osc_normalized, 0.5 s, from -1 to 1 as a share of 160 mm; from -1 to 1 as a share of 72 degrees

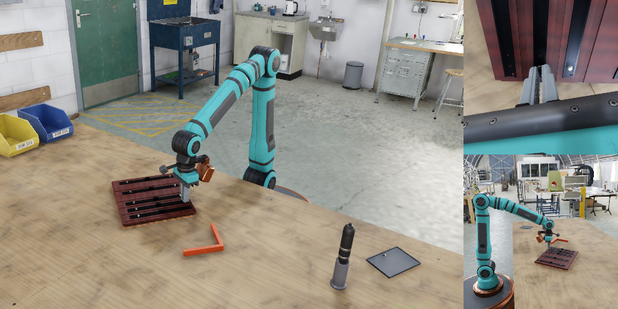R 620 -28 37, 2 -1 -100, -36 -93 1, 6. Base. Camera 1670 808 858, -77 -47 -43, -54 84 5

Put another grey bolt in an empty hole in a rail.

[0.030, 0.022, 0.000, 0.006, 0.003, -0.631, 0.94, 0.000, 0.000, 0.000]
